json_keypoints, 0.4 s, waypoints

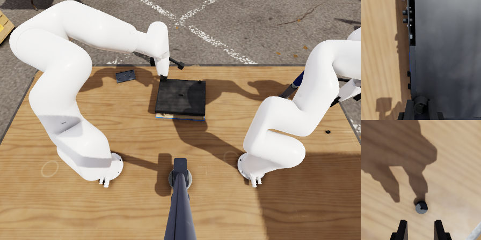R 382 -804 63, 0 0 -100, 50 -87 0, 30. L 519 88 101, 0 0 -100, -100 8 0, 15. Head 0 63. Camera -97 0 788, 45 0 -89, 0 -100 0
{"right": {"points": [382.7, -803.8, 182.7, 370.0, -782.4, 62.7, 394.9, -825.3, 62.7]}, "left": {"points": [519.4, 87.7, 221.2, 501.5, 89.2, 101.3, 536.6, 86.2, 101.2]}, "head": [-0.001, 1.100]}

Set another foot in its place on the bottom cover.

{"left": {"points": [518.3, 87.7, 216.9, 508.2, 88.4, 96.9, 528.2, 86.7, 96.9]}, "head": [-0.003, 1.100]}
